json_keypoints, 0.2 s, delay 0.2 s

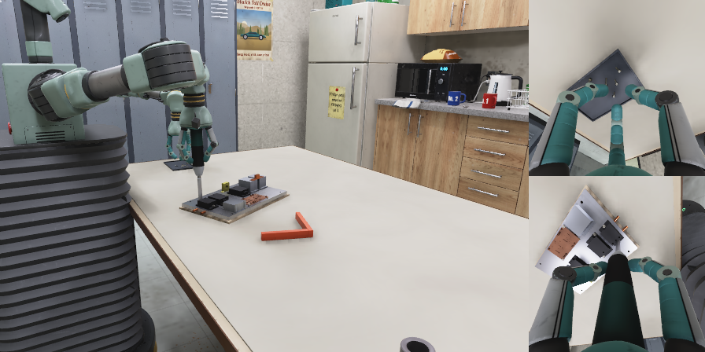R 383 -267 160, 4 1 -100, -65 76 -2, 26, tips 0 -22 145, 23 12 145, -11 10 144. L 490 237 51, 0 0 -100, -14 -99 0, 30, tips 0 23 147, 20 -11 146, -20 -11 147. Base. Camera -10 -1335 421, 48 83 -27, 87 -50 1
{"right": {"points": [378.1, -268.1, 279.5, 397.9, -284.7, 160.1, 368.2, -249.7, 159.2], "thumb": [0.0, -21.9, 144.5], "index": [23.4, 12.1, 145.2], "middle": [-10.8, 9.7, 143.6]}, "left": {"points": [490.1, 237.7, 171.2, 486.5, 212.8, 51.3, 493.6, 261.9, 51.1], "thumb": [0.0, 22.7, 146.7], "index": [19.9, -11.1, 146.5], "middle": [-20.0, -11.4, 146.8]}, "base": [0.0, 0.0, 0.000]}

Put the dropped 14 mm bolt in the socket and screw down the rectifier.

{"right": {"points": [379.0, -270.0, 256.1, 393.1, -280.4, 136.4, 373.2, -256.8, 136.0], "thumb": [0.5, 6.5, 128.2], "index": [-14.8, -8.7, 118.3], "middle": [18.9, -11.2, 116.9]}, "left": {"points": [491.5, 237.6, 170.2, 487.6, 212.7, 50.3, 494.7, 262.0, 50.2], "thumb": [0.0, 22.8, 146.7], "index": [19.9, -11.3, 146.5], "middle": [-20.1, -11.3, 146.7]}, "base": [0.0, 0.2, 0.000]}
